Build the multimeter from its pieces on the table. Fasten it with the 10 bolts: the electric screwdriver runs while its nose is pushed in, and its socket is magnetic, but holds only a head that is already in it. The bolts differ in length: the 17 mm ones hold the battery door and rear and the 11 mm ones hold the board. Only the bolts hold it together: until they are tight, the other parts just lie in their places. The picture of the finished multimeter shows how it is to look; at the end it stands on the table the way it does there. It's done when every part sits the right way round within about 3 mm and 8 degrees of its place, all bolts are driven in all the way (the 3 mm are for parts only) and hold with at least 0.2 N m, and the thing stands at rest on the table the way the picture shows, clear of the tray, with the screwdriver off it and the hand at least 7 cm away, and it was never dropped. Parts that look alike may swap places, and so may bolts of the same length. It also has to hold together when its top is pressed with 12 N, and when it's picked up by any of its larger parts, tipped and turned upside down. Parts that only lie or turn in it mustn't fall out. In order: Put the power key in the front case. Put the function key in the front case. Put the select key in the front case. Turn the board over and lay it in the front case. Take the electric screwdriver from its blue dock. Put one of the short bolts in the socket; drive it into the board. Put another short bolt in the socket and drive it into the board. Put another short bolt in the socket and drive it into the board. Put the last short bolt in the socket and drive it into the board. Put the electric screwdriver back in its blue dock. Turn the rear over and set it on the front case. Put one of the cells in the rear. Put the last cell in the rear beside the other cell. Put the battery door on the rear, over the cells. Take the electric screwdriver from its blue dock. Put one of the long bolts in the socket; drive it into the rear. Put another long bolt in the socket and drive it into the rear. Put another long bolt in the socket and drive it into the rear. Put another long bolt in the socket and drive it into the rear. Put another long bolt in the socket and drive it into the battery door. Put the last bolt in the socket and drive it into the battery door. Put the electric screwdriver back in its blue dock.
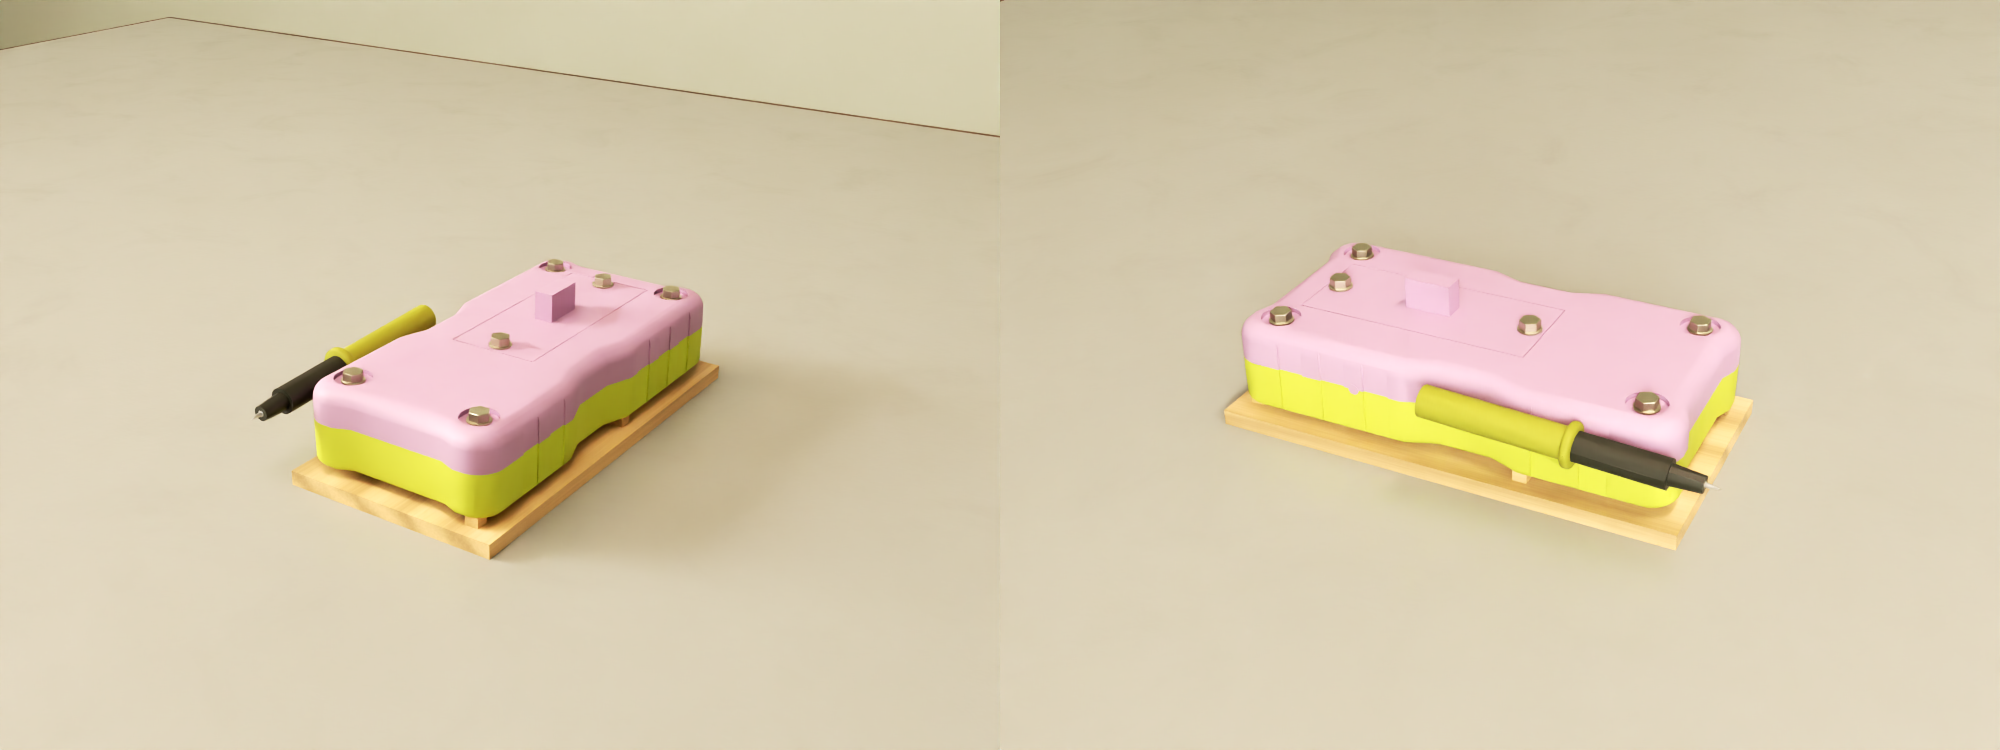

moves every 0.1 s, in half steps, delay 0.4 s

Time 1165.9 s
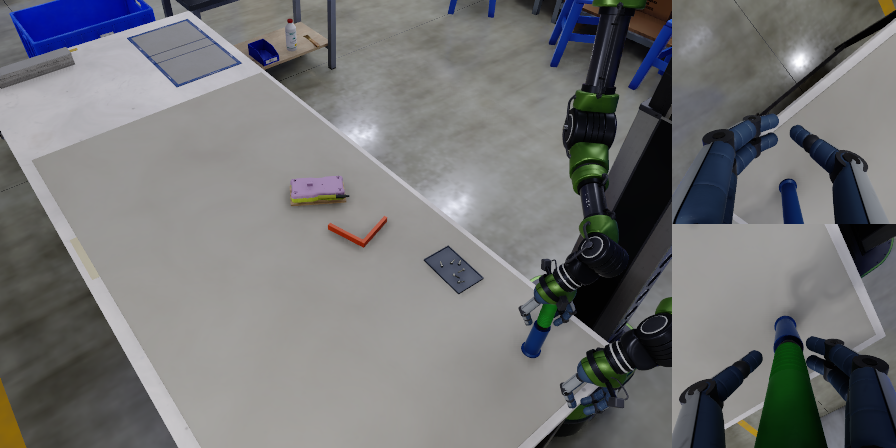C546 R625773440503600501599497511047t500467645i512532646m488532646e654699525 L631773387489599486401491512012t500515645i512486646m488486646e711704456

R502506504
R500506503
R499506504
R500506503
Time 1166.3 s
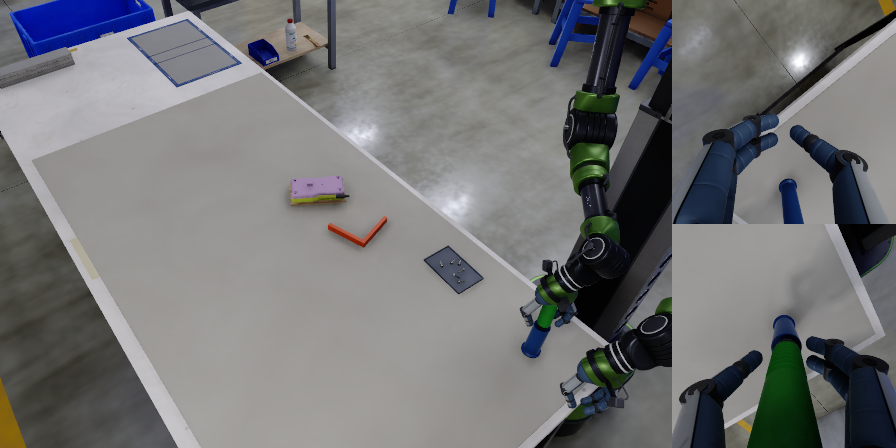C546 R626774439503600501599497511047t500467645i512532646m488532646e654699524 L631773387489599486401491512012t500515645i512486646m488486646e711704456

R502506501
R503506502
R503506502
R502508504
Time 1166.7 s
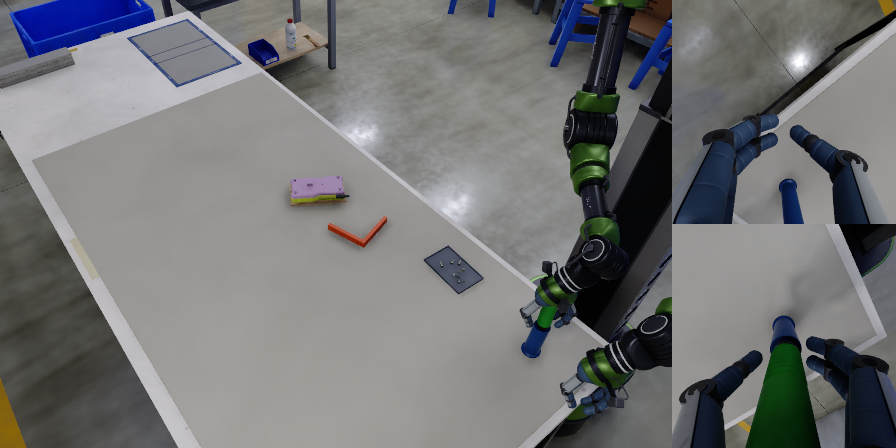C546 R626775440503600501599497511047t500467645i512532646m488532646e654699524 L631773387490599486401491512012t500515645i512486646m488486646e711704456

R500498503
hold
hold
hold
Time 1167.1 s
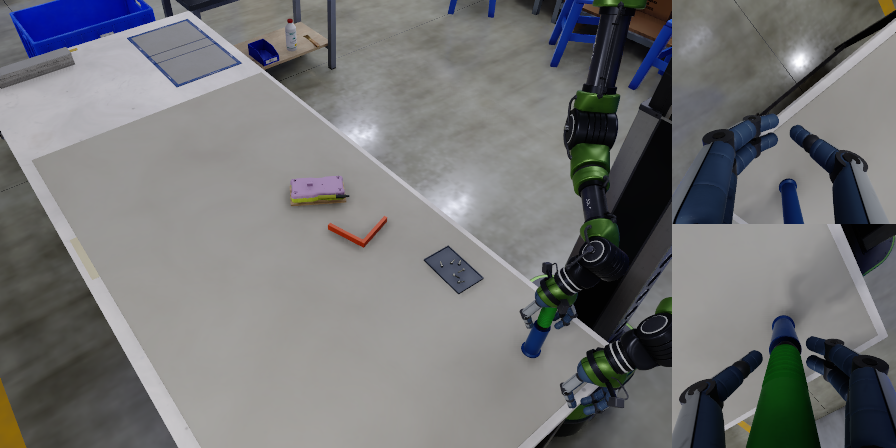C546 R626776439503600501599497512047t500467645i512532646m488532646e654699524 L631773388489599486401491512012t500515645i512486646m488486646e711704456

hold
hold
hold
Rt500506500i500494500m500494500
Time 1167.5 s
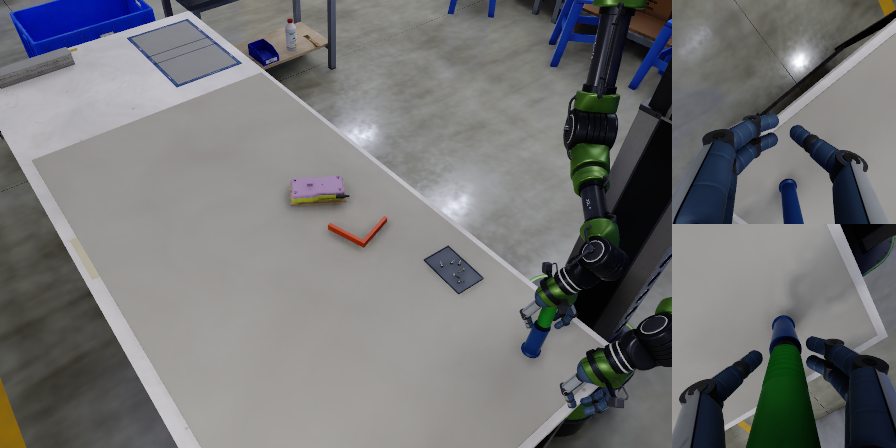C546 R626776439503600501599497511047t500467645i512532646m488532646e654699524 L631773387490599486401491512012t500515645i512486646m488486646e711704456

Rt500512500i500489500m500488500
Rt500512500i500489500m500488500
Rt500512500i500489500m500488500
Rt500505500i500490500m500494500
Rt500499500i500499500m500501500
R502500504t500506497i500498498m500496498
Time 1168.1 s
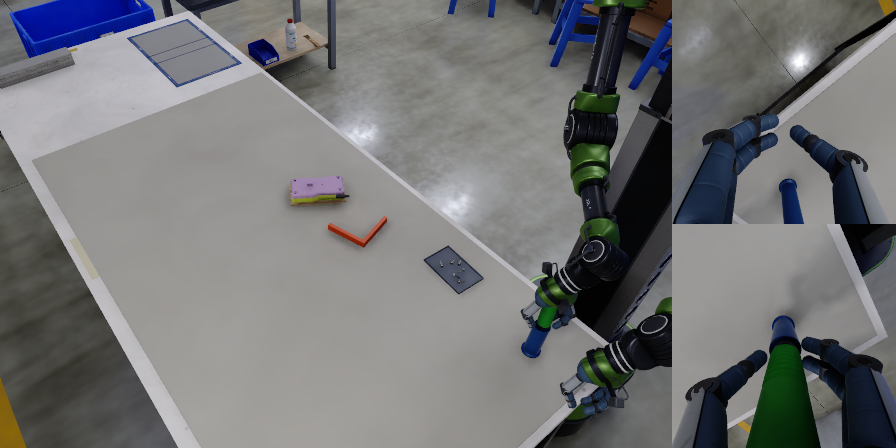C546 R626776439503600501599497511029t500477645i512523646m488523647e654699524 L631773387490599486401491512012t500515645i512486646m488486646e711704456

Rt500512495i500494497m500491497
Rt500517493i500489496m500488496
Rt500516494i500490497
hold
hold
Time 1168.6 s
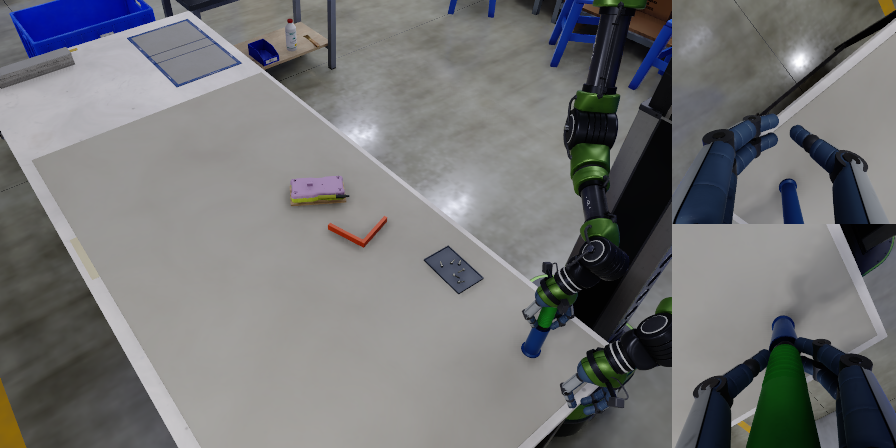C546 R626776440503600501599497511023t500480645i512519646m488519646e654699524 L631773387489599486401491512012t500515645i512486646m488486646e711704456

hold
hold
hold
hold
hold
hold
hold
Rm500489496
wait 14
R500490503t500515495
R501480506499500502500
R502464507498500503500
R503446505496500505500
R503428502
R502416501
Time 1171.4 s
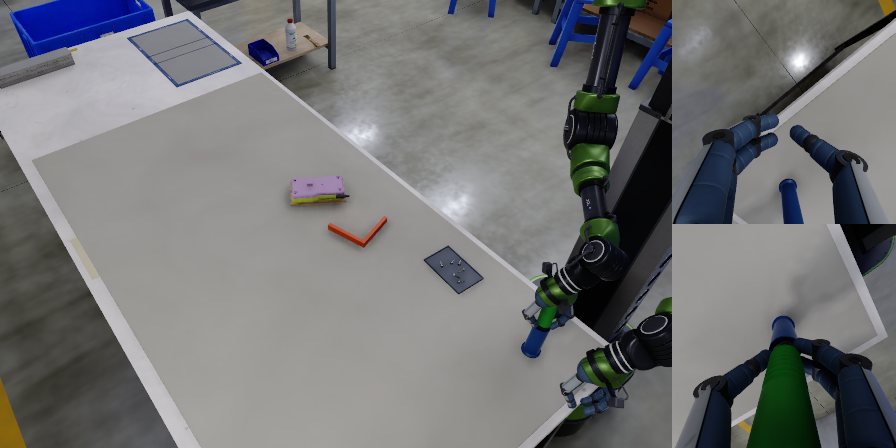C546 R626775440503600501599497511021t500480645i512519646m488519646e655699525 L631773387490599487401491512012t500515645i512486646m488486646e711704456

R500408503
R499404502
R499404502
R500410503
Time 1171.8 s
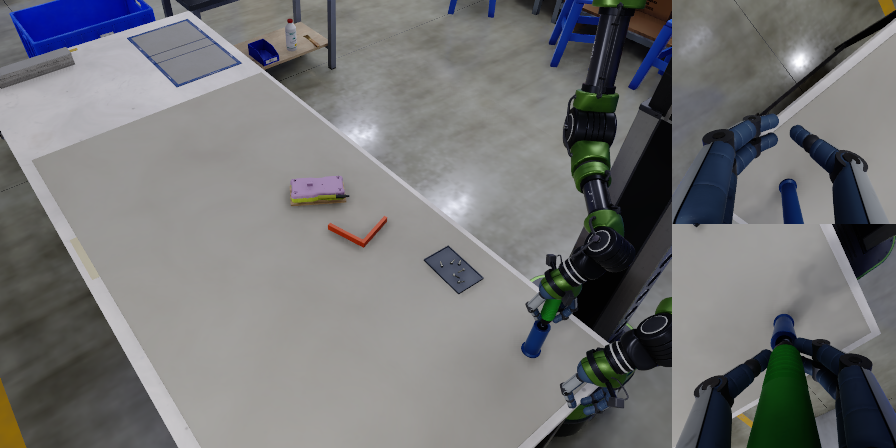C546 R626766440500600499599500511021t500480645i512519646m488519646e655701528 L631773387489599486401491512012t500515645i512486646m488486646e711704456

R500428503
R500448503
R500470503
hold
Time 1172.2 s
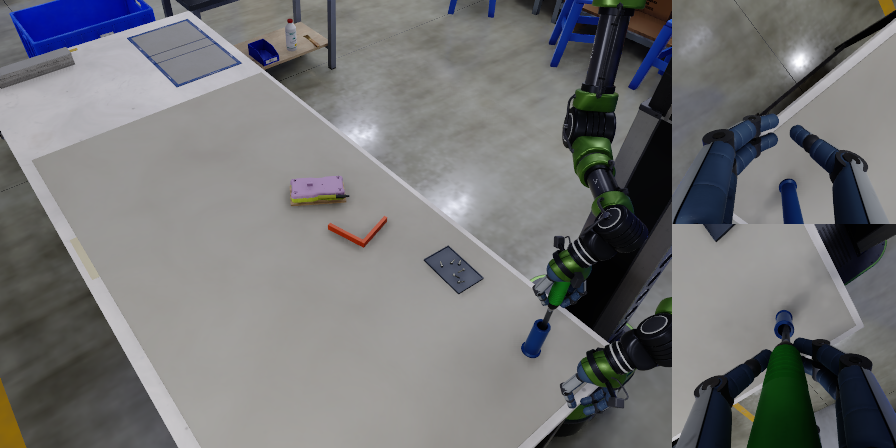C546 R626750440500600499599500511021t500480645i512519646m488519646e655701528 L631773387490599487401491512012t500515645i512486646m488486646e711704456

hold
hold
hold
hold
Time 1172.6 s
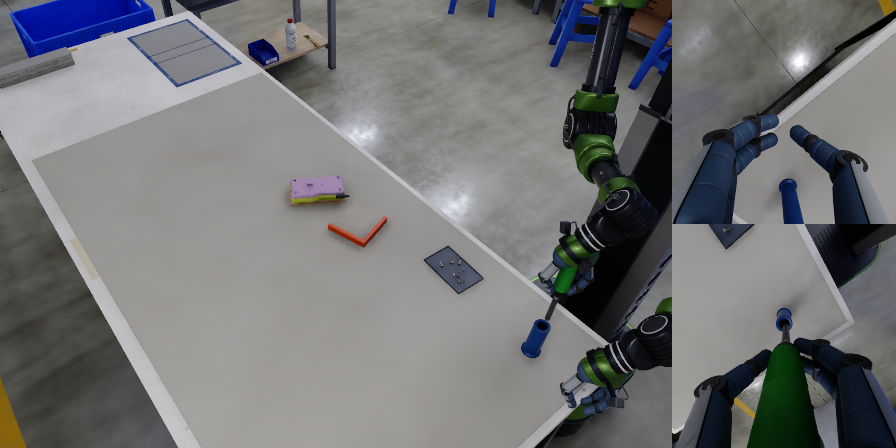C546 R626742440501600500599500511021t500480645i512519646m488519646e655700527 L631773387489599486401491512012t500515645i512486646m488486646e711704456

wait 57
B500497500
B501491500
B502484500
B503477500
B503471500
B503464501
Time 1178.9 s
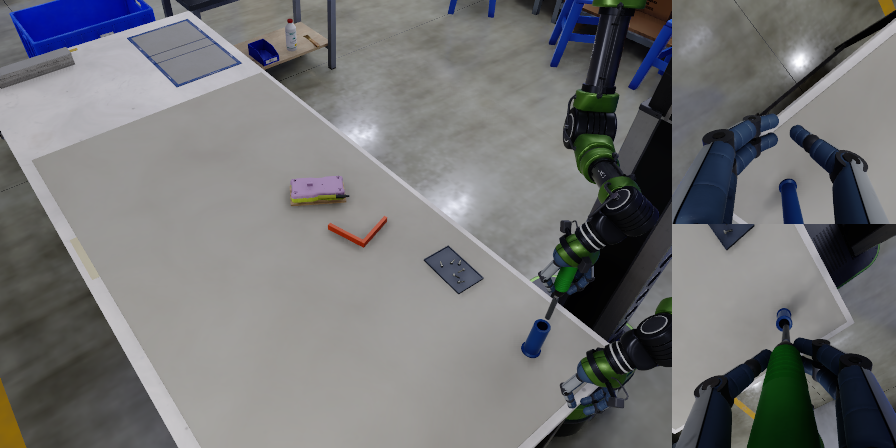C546 R626742440500600500599500511021t500480645i512519646m488519646e654700528 L631773388489599487401491512012t500515645i512486646m488486646e710704457

B504459501
B505453500
B506448500
B506443501
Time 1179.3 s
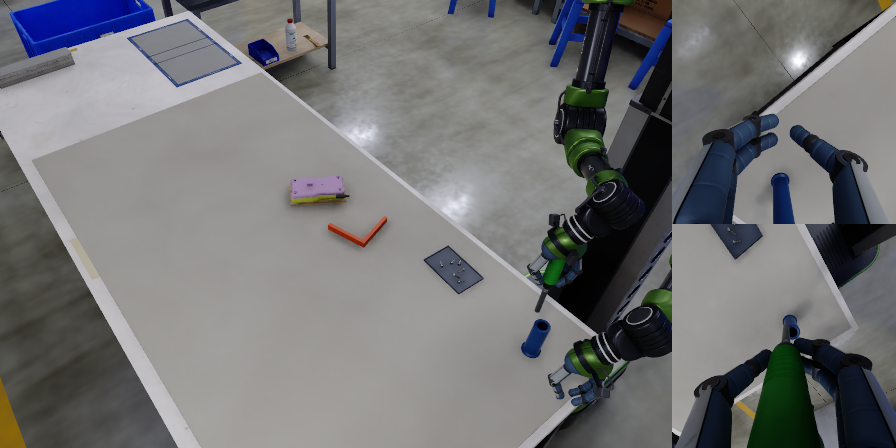C546 R619742448501600500599500511021t500480645i512519646m488519646e646700536 L624773395490599487401491512012t500515645i512486646m488486646e703704466

B506439501
B507435500
B507431500
B508428501
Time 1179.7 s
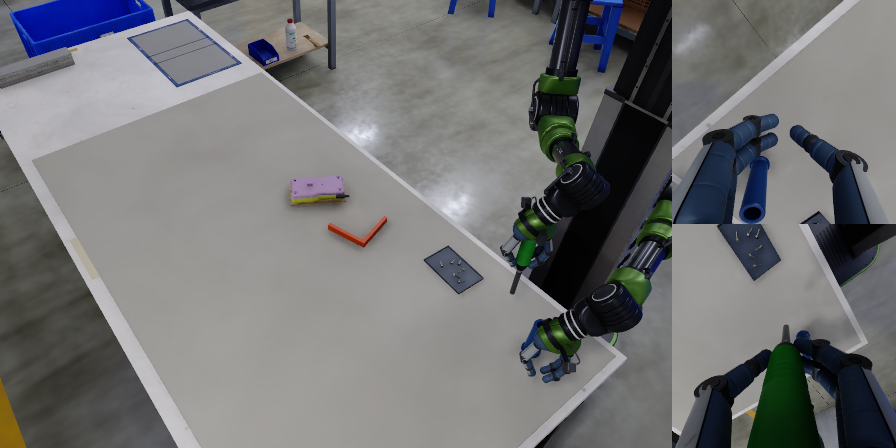C546 R605742462500600500599500512021t500480645i512519646m488519646e632700551 L610773410489599487401491512012t500515645i512486646m488486646e688704481

B508426501
B508425500
B507424500
B508423501
